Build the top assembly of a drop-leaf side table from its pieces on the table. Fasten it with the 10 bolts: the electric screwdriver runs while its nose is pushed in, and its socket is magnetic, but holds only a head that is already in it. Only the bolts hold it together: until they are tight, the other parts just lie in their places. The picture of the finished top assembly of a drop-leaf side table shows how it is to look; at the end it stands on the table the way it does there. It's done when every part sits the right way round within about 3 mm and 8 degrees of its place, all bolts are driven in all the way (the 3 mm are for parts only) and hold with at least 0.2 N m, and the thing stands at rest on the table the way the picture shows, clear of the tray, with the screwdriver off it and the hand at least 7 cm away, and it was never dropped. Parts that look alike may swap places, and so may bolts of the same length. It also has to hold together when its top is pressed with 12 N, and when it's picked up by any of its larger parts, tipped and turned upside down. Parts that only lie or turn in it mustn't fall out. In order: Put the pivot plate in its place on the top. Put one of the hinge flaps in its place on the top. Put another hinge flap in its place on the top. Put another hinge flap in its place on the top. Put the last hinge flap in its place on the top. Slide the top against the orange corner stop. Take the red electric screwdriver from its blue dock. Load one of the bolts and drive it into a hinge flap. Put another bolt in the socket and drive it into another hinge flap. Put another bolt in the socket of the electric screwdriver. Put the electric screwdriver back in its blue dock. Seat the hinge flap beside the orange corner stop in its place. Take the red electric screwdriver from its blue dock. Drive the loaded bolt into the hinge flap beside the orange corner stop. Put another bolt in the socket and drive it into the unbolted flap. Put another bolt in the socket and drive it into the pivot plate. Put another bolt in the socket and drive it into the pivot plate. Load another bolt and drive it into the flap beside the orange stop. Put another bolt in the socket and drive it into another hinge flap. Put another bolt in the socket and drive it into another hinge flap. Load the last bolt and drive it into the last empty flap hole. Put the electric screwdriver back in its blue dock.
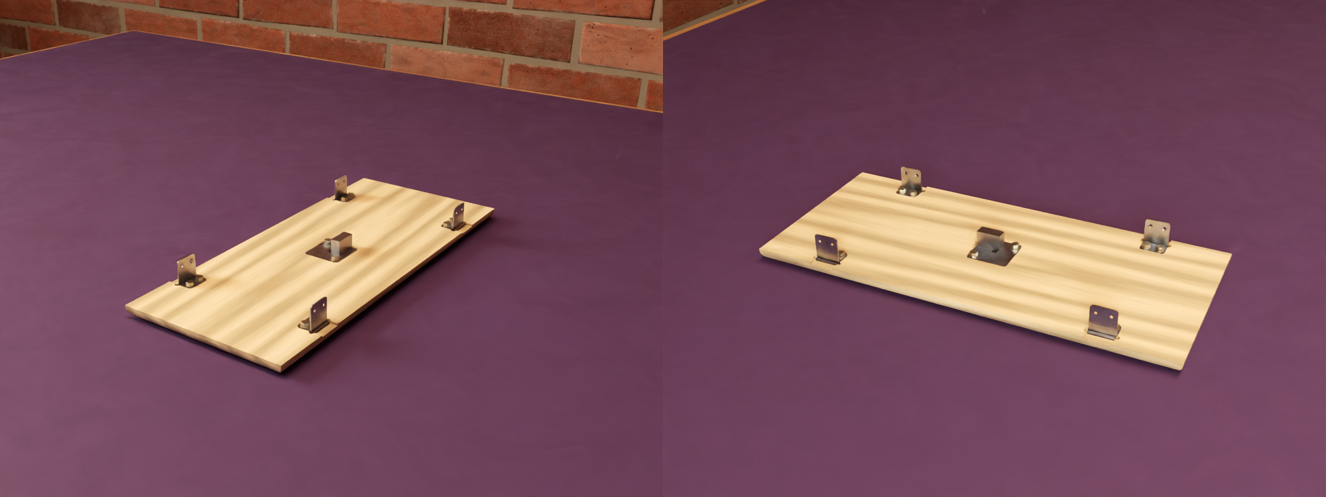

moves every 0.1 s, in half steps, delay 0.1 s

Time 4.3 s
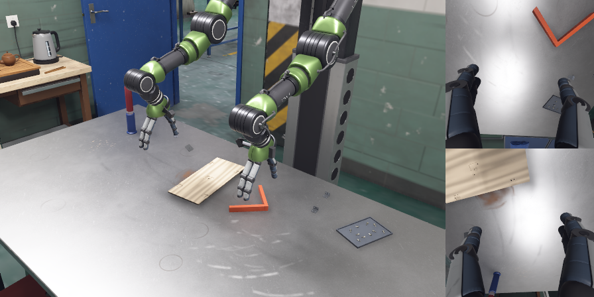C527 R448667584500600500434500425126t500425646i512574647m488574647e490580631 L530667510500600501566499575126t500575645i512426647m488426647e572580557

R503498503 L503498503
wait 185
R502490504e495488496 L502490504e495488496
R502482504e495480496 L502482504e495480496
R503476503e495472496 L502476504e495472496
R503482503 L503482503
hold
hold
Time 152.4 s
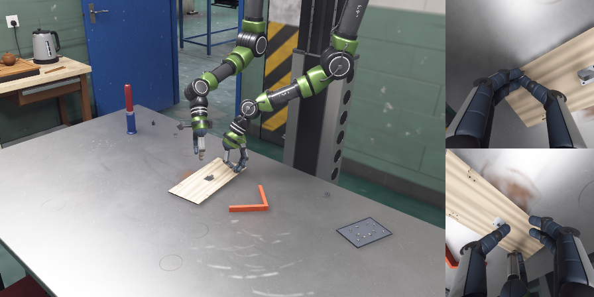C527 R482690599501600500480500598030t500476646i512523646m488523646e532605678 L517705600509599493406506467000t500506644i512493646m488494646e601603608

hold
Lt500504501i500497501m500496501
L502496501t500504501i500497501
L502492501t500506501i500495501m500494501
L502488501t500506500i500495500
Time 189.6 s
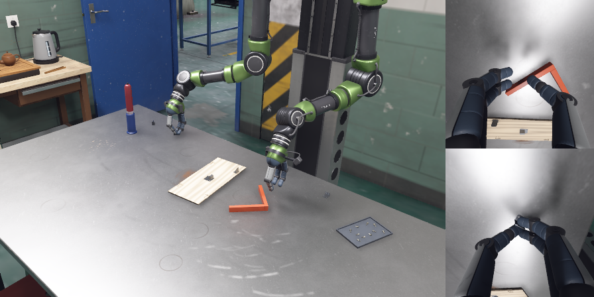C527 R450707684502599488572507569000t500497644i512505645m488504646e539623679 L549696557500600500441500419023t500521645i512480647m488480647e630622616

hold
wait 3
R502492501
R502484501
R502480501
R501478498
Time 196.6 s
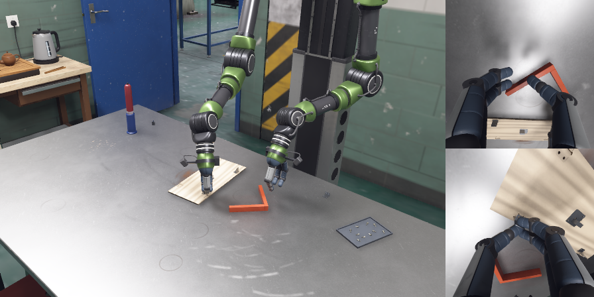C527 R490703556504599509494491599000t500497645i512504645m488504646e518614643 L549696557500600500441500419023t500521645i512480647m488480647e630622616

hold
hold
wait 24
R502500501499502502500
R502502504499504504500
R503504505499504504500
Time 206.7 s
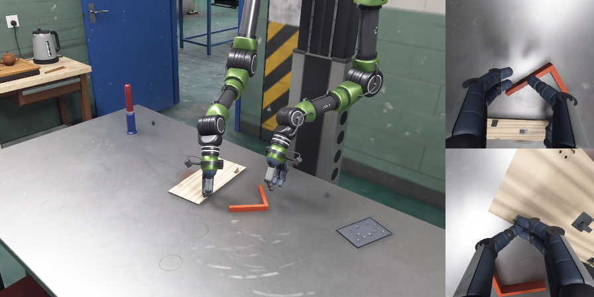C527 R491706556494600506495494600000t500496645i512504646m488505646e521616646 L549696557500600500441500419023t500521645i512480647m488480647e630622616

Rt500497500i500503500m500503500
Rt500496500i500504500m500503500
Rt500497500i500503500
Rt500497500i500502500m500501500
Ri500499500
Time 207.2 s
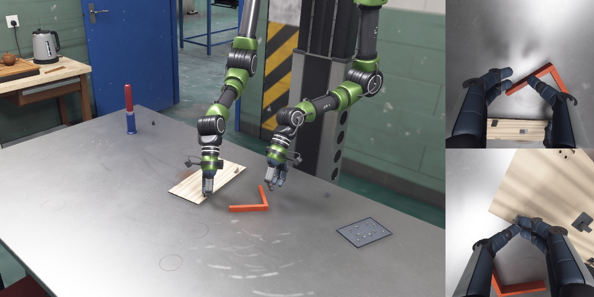C527 R491706557494600506495494600000t500493645i512508646m488508646e521616646 L549696557500600500441500419023t500521645i512480647m488480647e630622616

Rt500494500i500502500m500503500
R500494500t500494500i500503500m500504500
R500490500t500490501i500506501m500506501
R500484503t500494501i500505501m500505501
R500478503t500493501i500509501m500509501
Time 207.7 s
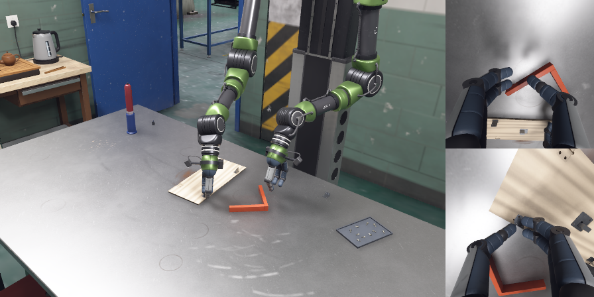C527 R491705556494600505495494600011t500484645i512512646m488512646e521616646 L549696557500600500441500419023t500521645i512480647m488480647e630622616

R500468503t500496500m500507500
R499468502
R500476503
R500488503
hold
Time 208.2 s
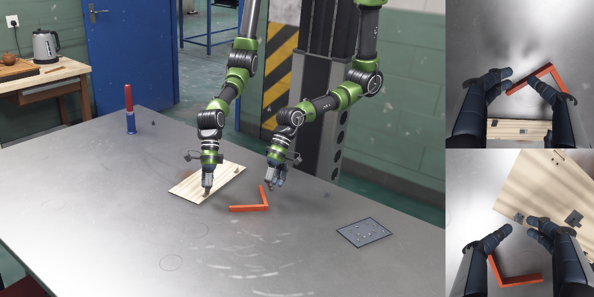C527 R491700557494600505495494600023t500479645i512520647m488519646e522617648 L549696557500600500441500419023t500521645i512480647m488480647e630622616

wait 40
Rt500501500i500498500m500499500
R503494500500502503500
R504488498503504505500t500508498i500493498m500494499
R505490497503506508500t500515494i500488495m500488496
R505496494505508510500t500521490i500483493m500483493
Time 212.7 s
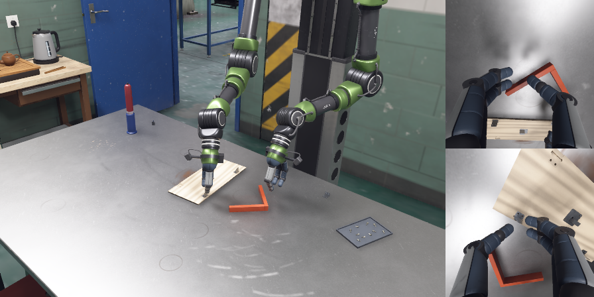C527 R491699556492600506496493600016t500483644i512516646m488517646e522617649 L549696557500600500441500419023t500521645i512480647m488480647e630622616

R507506495506508508500t500515493i500487495m500487495
R505514497505506507500t500506498i500494499m500494499
R506514500505504504500t500488507i500510505m500510505
R503510500t500487507
hold
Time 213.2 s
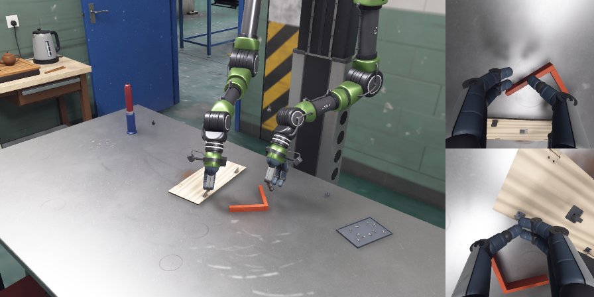C527 R492701555488599510501490599000t500492642i512509644m488509644e523616646 L549696557500600500441500419023t500521645i512480647m488480647e630622616

hold
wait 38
R500500503
R496508507497502500500
R494516508496504499500
R494520508496504499500
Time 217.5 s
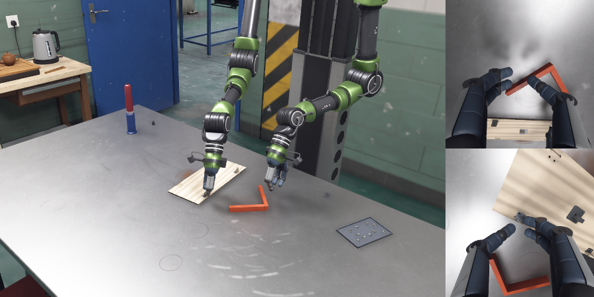C527 R491702556488599510501490599013t500484645i512514646m488515646e523616645 L549696557500600500441500419023t500521645i512480647m488480647e630622616

R496518505
R500516503
R502512501
hold
hold
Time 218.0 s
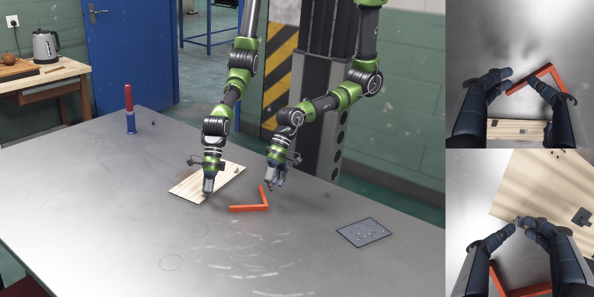C527 R491706556489599509503491600013t500484645i512515646m488515646e522616645 L549696557500600500441500419023t500521645i512480647m488480647e630622616

hold
Rt500499500
hold
hold
Rt500498501
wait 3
Rt500503500i500496500m500496500
Rt500504500i500495500
Rt500504500m500495500
Rt500505500i500495500m500495500
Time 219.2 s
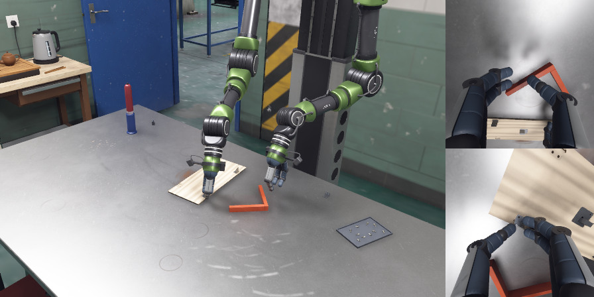C527 R491706556488599509503492600009t500486645i512512647m488513646e522615645 L549696557500600500441500419023t500521645i512480647m488480647e630622616

Rt500504500i500495500m500495500
Rt500505500i500495500m500495500
Rt500504500i500496500m500495500
Rt500501500i500499500m500499500
Rt500504498i500496498m500496498
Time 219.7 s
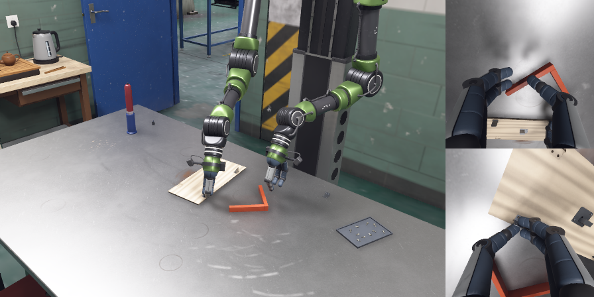C527 R491706556489599509503491600000t500492645i512506647m488506647e522616645 L549696557500600500441500419023t500521645i512480647m488480647e630622616

Rt500507496i500494497m500495497
Rt500508496i500493497m500494497
hold
Rt500505498m500496499
hold
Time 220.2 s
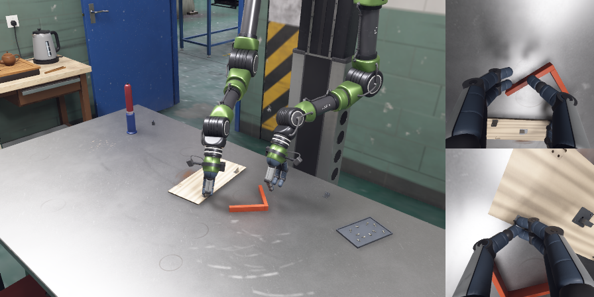C527 R491706556489599509503491600000t500495644i512503646m488503645e522615645 L549696557500600500441500419023t500521645i512480647m488480647e630622616

hold
hold
hold
hold
hold
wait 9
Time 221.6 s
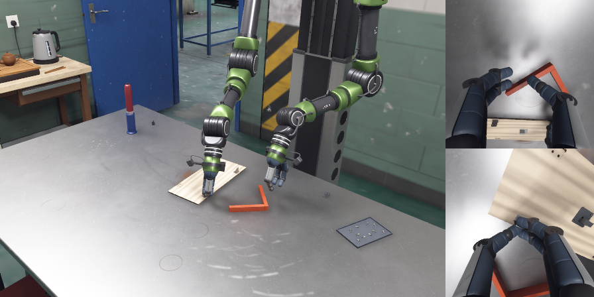C527 R491706556489599509503491600000t500495644i512503646m488503645e522615645 L549696557500600500441500419023t500521645i512480647m488480647e630622616

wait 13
R502492501
R502486501
R502480501
R500478503
R500482503
hold
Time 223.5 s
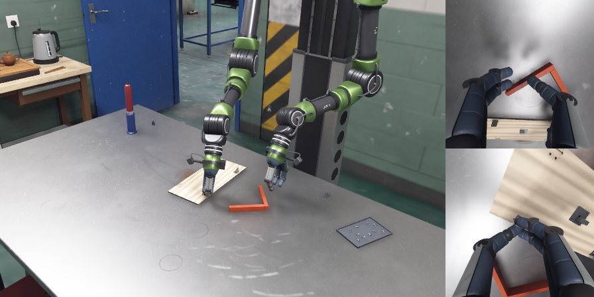C527 R491704556489599509503491600000t500495644i512503646m488503645e523616646 L549696557500600500441500419023t500521645i512480647m488480647e630622616

hold
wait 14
Ri500494497
hold
hold
hold
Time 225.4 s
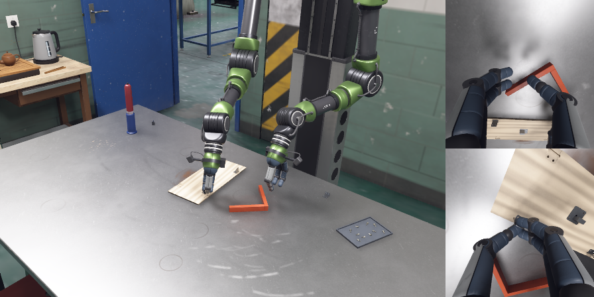C527 R491702556489599509503491600000t500495644i512503646m488503645e523616646 L549696557500600500441500419023t500521645i512480647m488480647e630622616

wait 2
R502498501500500497500
R500502503499498492500
R497506503500498487500
R497508503500496484500
R496508502500496484500
hold
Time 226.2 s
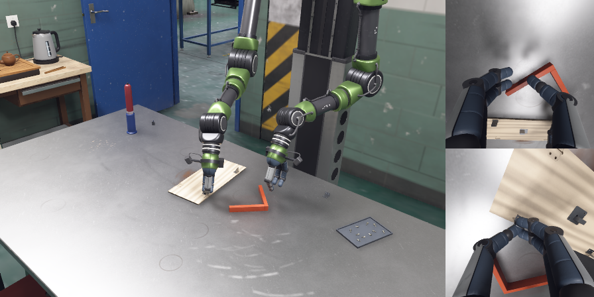C527 R491703556494599509501491600000t500495644i512503646m488503645e522616645 L549696557500600500441500419023t500521645i512480647m488480647e630622616

hold
R500498503500500497500
hold
hold
hold
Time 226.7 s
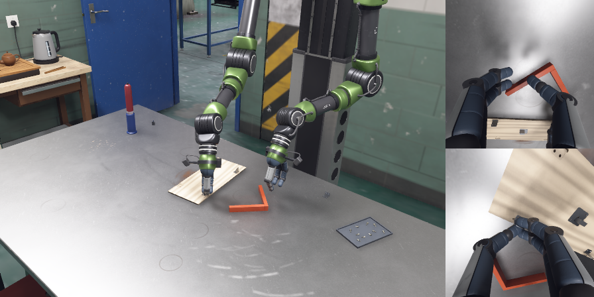C527 R491704556499600509500491600000t500495644i512503645m488503645e520615644 L549696557500600500441500419023t500521645i512480647m488480647e630622616

hold
hold
hold
hold
hold
hold
hold
R502500501
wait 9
R502502501500498500500
R503504503
R503506503
hold
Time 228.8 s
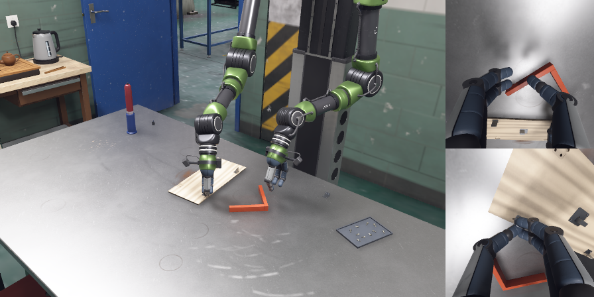C527 R491704556499600509499491600000t500495644i512503645m488503645e520615644 L549696557500600500441500419023t500521645i512480647m488480647e630622616

hold
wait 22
R499500502
hold
hold
hold
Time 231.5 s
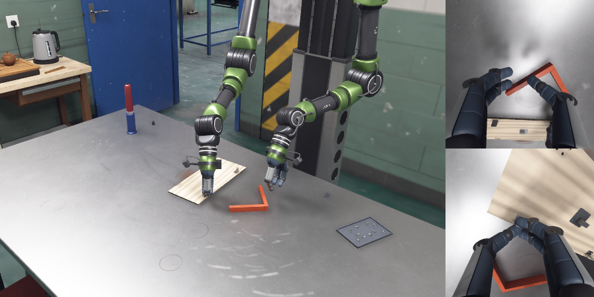C527 R491705556499600509499491600000t500495644i512503645m488503645e520615644 L549696557500600500441500419023t500521645i512480647m488480647e630622616

R498500499
hold
R498500499
hold
R499500502497500503500
R500502503496500507500
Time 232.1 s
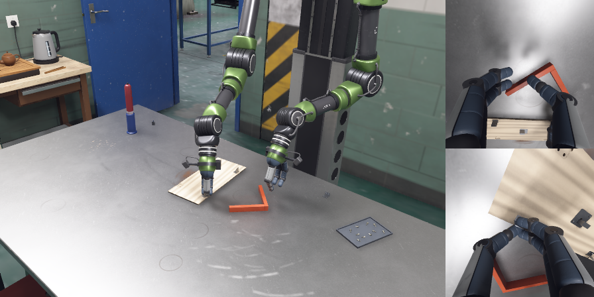C527 R490705556499600509499491600000t500495644i512503645m488503645e520614643 L549696557500600500441500419023t500521645i512480647m488480647e630622616

R502502504494498510500
R505500504494496513500
hold
R503500503499498507500
hold
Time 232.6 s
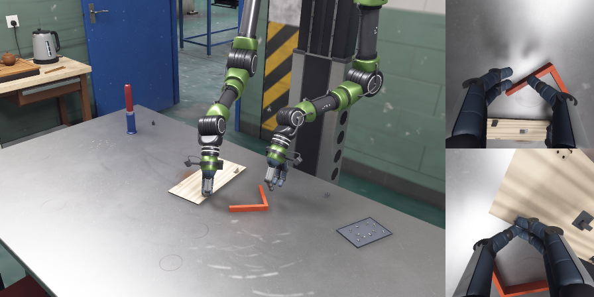C527 R491706556493600506498494600000t500495644i512503645m488503645e522616646 L549696557500600500441500419023t500521645i512480647m488480647e630622616

R502498501500500503500
hold
hold
hold
hold
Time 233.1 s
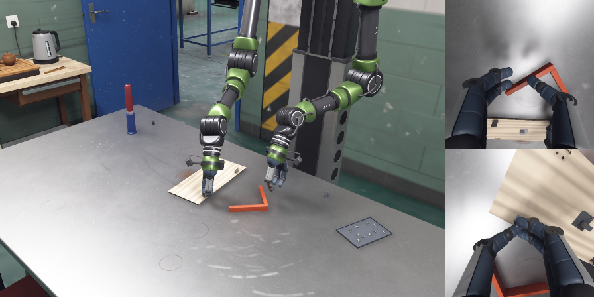C527 R491706556491599506498494600000t500495644i512503645m488503645e522616646 L549696557500600500441500419023t500521645i512480647m488480647e630622616

hold
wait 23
R502496501
R502492501
R502490501
hold
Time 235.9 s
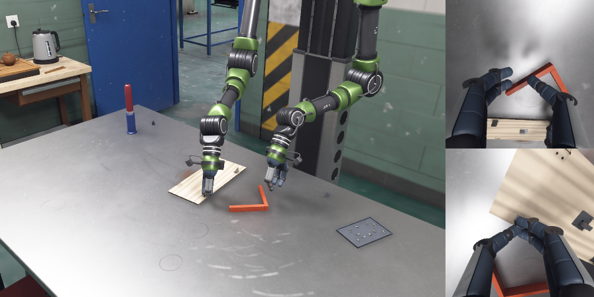C527 R491705556491599506498494600000t500495644i512503645m488503645e522616646 L549696557500600500441500419023t500521645i512480647m488480647e630622616

hold
hold
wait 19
R500498503501500498500
R499498502504500493500
R497498503506500490500
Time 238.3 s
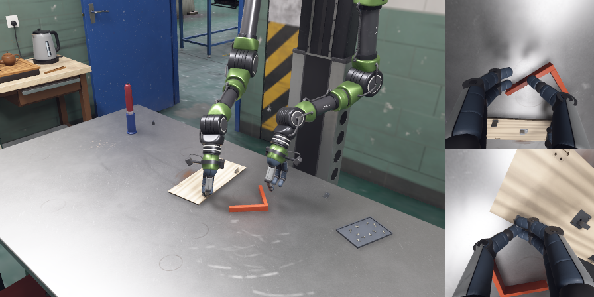C527 R491705556491599506498493600000t500495644i512503645m488503645e522616647 L549696557500600500441500419023t500521645i512480647m488480647e630622616

R496500502509500487500
R499500502509500487500
hold
hold
hold
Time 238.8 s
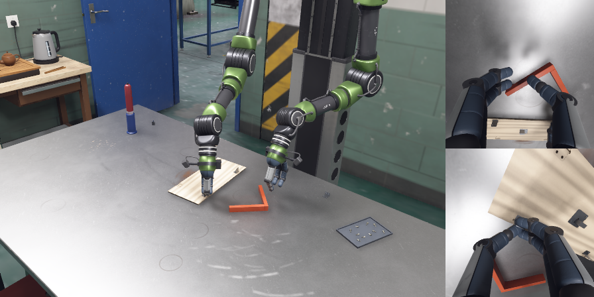C527 R490705556499599511497489599000t500495644i512503645m488503645e519614643 L549696557500600500441500419023t500521645i512480647m488480647e630622616

hold
R500498503
hold
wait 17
R503498503500498506500
R504500501501498511500
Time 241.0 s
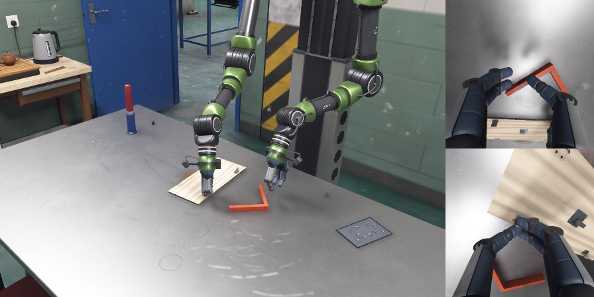C527 R490705556499599512497488599000t500495644i512503645m488503645e519614642 L549696557500600500441500419023t500521645i512480647m488480647e630622616

R506500500501498514500
hold
hold
R502498501500500503500
hold
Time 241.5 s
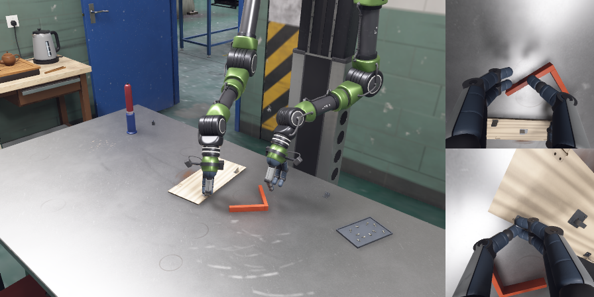C527 R491705556493599512497488599000t500495644i512503645m488503645e521614643 L549696557500600500441500419023t500521645i512480647m488480647e630622616

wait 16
Rt500504498
hold
hold
hold
hold
R500500503500502500500
R500502503t500504499
hold
hold
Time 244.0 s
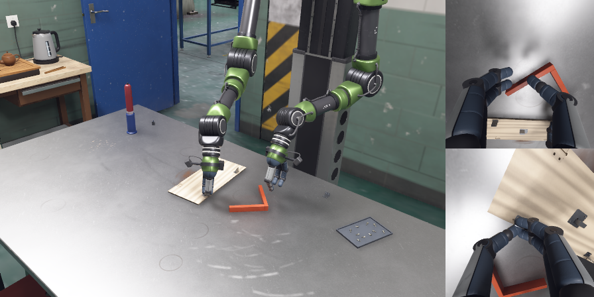C527 R491705556492599512498487599000t500495644i512503645m488503645e521614643 L549696557500600500441500419023t500521645i512480647m488480647e630622616

R502500501t500505498
hold
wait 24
R500500503
R499500502
hold
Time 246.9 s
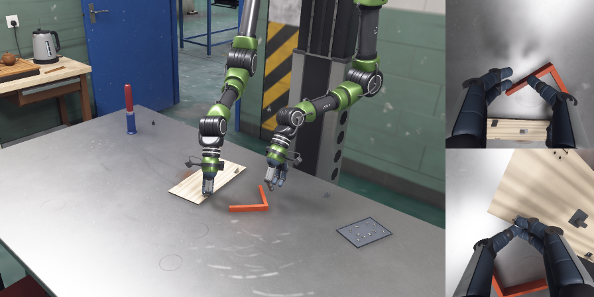C527 R491705556492599512498487599000t500495644i512503645m488503645e521614643 L549696557500600500441500419023t500521645i512480647m488480647e630622616

R498500499i500495498
hold
R500500500497500503500
R502500501496500507500
R502502504494498510500t500505498
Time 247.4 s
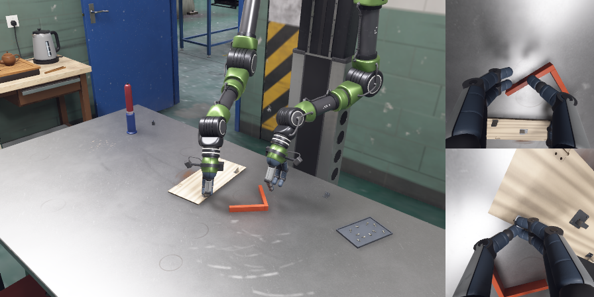C527 R491706556492599512498488599000t500495644i512503646m488503645e521614642 L549696557500600500441500419023t500521645i512480647m488480647e630622616

R503500505494496513500
hold
R503500503499498507500m500496498
hold
R502500501500500503500
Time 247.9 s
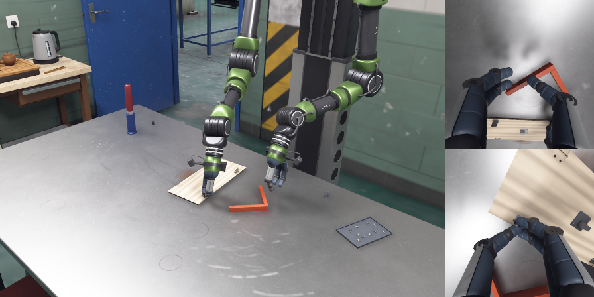C527 R491706556485598509497490599000t500495644i512503646m488503645e523616645 L549696557500600500441500419023t500521645i512480647m488480647e630622616

hold
hold
hold
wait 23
Rt500502499i500497499m500498499
Rt500499500i500501500m500501500
